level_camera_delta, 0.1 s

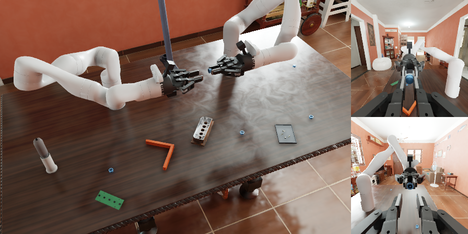R 41 770 995, 93 1 36, 36 0 -93, 30. L 124 761 1025, -94 -1 -35, -35 0 94, 15. Camera 1132, -3 70 71, 100 4 0

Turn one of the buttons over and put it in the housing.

R500500500500500500501 L496501498500499500494
